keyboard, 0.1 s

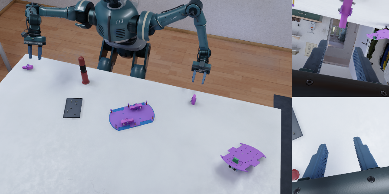R -637 1148 1347, -9 85 -52, -99 0 16, 46. L 312 1273 1278, -28 26 -92, 96 0 -29, 46. Base. Camera 1378, 0 74 67, 100 0 0

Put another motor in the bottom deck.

L> f6 s1
